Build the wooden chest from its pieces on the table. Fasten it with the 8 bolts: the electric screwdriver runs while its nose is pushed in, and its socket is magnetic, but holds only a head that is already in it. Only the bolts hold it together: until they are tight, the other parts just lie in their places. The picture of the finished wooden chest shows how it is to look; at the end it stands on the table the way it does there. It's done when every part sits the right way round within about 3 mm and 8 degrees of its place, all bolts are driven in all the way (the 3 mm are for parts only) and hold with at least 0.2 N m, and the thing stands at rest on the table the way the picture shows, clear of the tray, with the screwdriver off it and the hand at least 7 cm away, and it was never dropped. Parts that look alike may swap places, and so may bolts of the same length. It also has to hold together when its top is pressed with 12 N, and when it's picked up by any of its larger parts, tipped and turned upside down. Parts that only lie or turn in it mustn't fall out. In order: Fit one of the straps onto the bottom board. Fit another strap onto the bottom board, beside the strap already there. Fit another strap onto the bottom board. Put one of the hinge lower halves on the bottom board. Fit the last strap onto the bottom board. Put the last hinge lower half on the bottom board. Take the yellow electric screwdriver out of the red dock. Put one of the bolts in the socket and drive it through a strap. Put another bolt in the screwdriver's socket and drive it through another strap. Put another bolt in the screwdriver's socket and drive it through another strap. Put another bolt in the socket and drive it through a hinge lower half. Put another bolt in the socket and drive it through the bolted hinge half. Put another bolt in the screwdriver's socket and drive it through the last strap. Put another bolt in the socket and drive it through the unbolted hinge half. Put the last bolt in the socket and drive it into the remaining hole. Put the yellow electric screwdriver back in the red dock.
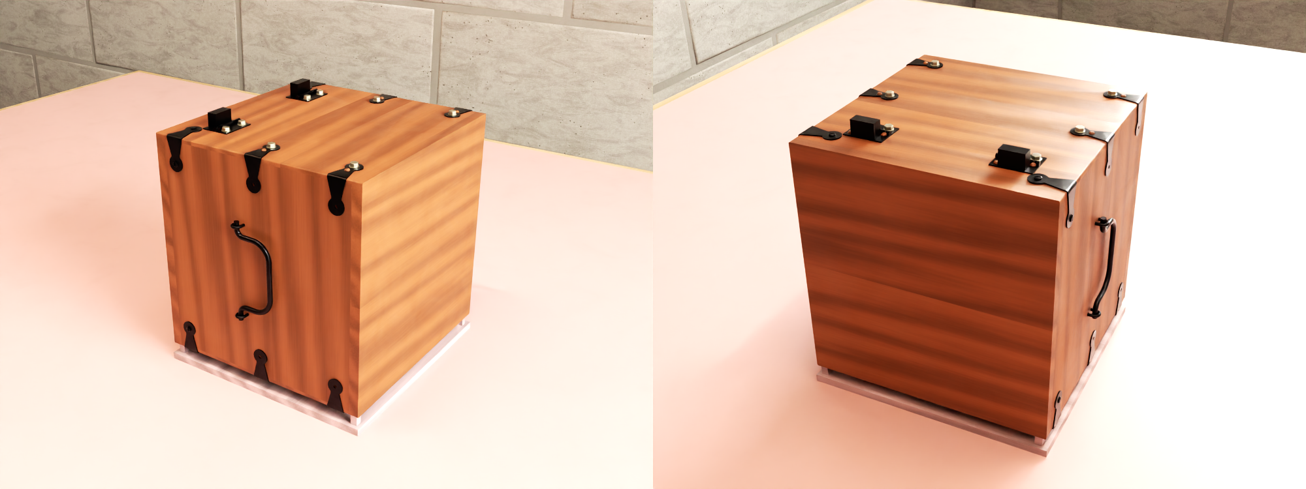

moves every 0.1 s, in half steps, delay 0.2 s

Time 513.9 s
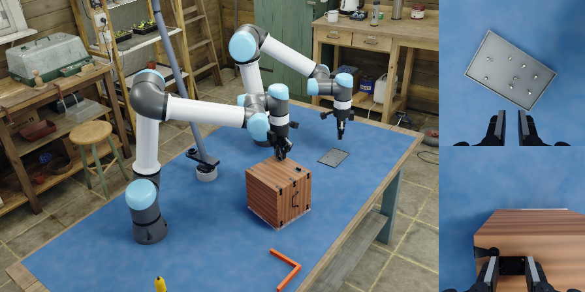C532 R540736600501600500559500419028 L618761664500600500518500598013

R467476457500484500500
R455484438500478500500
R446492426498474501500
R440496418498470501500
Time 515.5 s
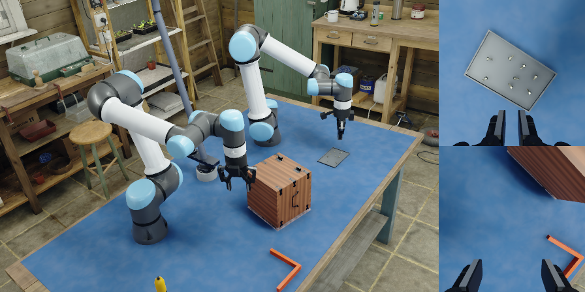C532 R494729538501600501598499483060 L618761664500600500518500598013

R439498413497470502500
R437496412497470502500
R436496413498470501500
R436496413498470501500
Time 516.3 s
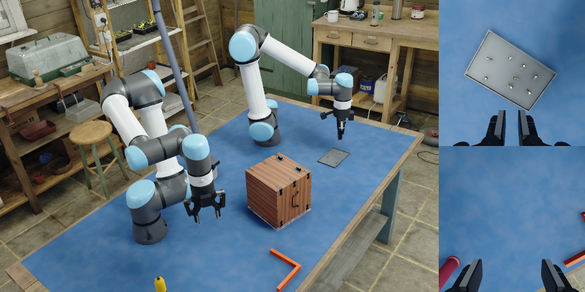C532 R467727501501600501596499528060 L618761664500600500518500598013

R436496413498470501500
R437496412498470501500
R437496415498470501500
R436496413498470501500
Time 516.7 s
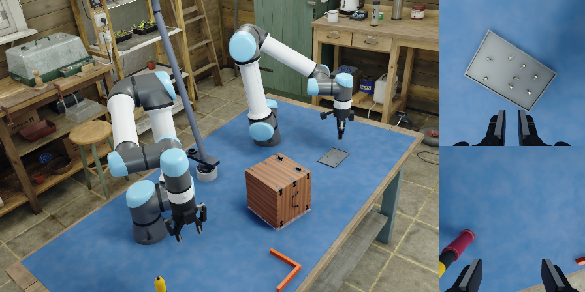C532 R453726482501600501587498549060 L618761664500600500518500598013

R436498413498470501500
R442502418497474502500
R448508429497476502500
R461518446500482503500
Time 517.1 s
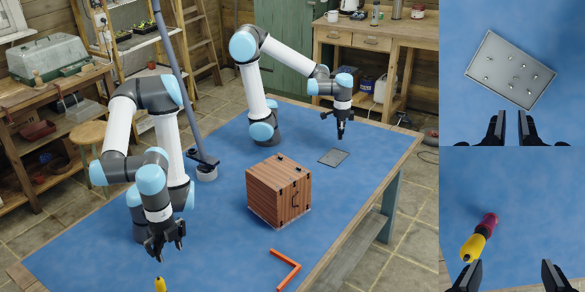C532 R439726463501600501574498567060 L618761664500600500518500598013

R476524465500490503500
R489522483498494501500
R495518494
R499510498
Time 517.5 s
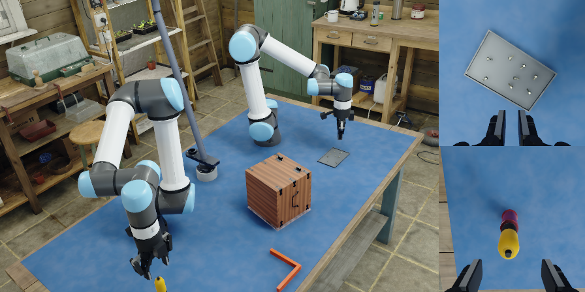C532 R432730453500600501566499576060 L618761664500600500518500598013

hold
hold
hold
hold
hold
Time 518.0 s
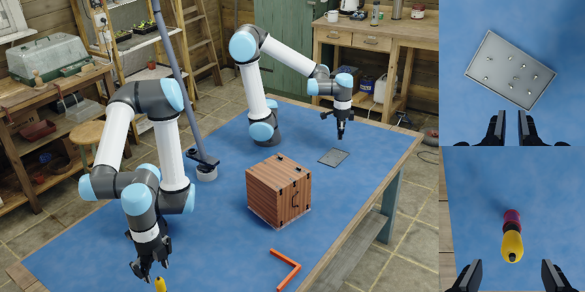C532 R432732453500600500565500576060 L618761664500600500518500598013

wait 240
R500504500500500500490
R500516500
R500532500
R499548498
R499558498
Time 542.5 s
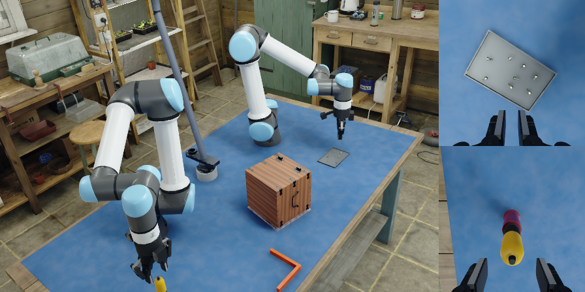C532 R432734453500600500565499576050 L618761664500600500518500598013

R500558500
R501550502
R501534502
R500518500
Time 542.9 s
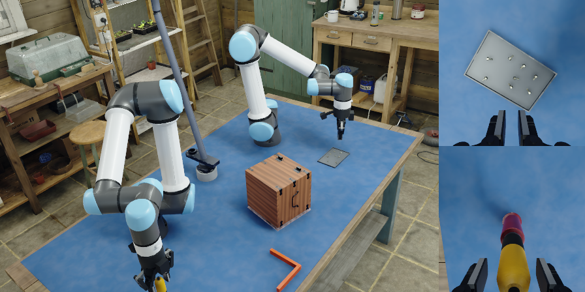C532 R432746453500600501565499576050 L618761664500600500518500598013

R500508500
hold
hold
R500500500500500500460
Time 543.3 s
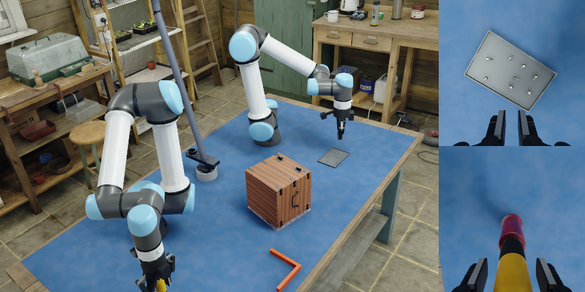C532 R432750453500600501565499576050 L618761664500600500518500598013

R500500500500500500460
R500500500500500500460
R500502500500500500490
R500500500500500500490
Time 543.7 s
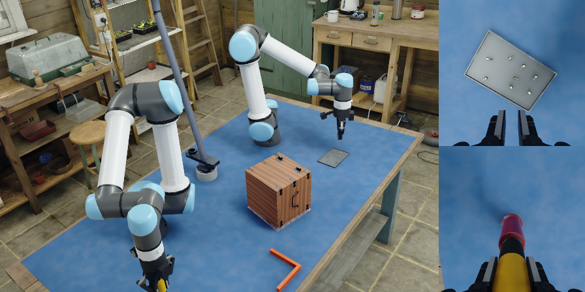C532 R432750453500600500565500576030 L618761664500600500518500598013

R500500500500500500490
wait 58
L500502500500498500500
R500496500 L500504500500490500500
R500490500 L500510503500478500496
R500482500 L498518507500462500500
R500470500 L498524507500446500500
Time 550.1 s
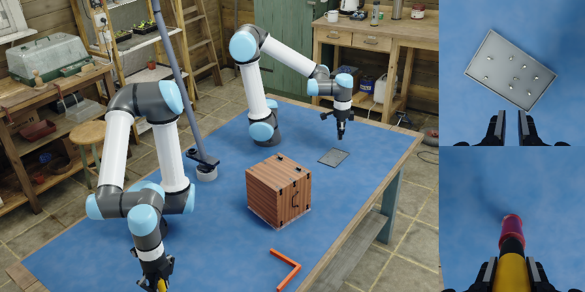C532 R432749453500600500565500576030 L618762664500600500513500599013

R500458500 L496528508500436500500
R499444498 L496530508500430500500
R500434500 L496530508500428500500
R500426500 L496532511500426500500
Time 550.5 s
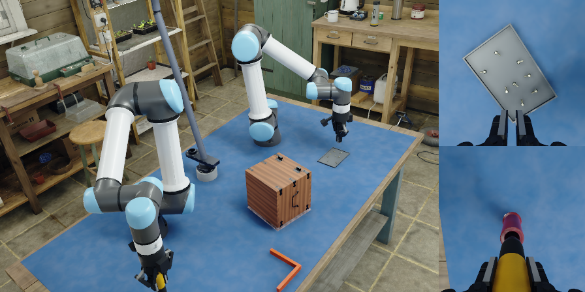C532 R432742453500600500565500576030 L618768666500600500471500596008

R500424500 L497532510502426499500
R501424502 L496534508502430499500
R508430507 L496536508500440500500
R516438518 L498538507500452500500
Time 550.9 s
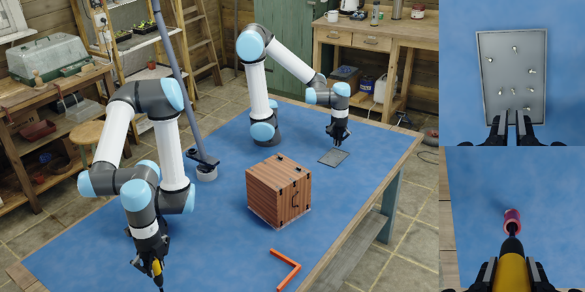C532 R432726453500600500565500576030 L617775668500600500425500566008

R527450532500502500500 L498540504500468500500
R542458548500504500500 L498536501500482500500
R555468566 L498526501
R563474575502504499500 L500514500
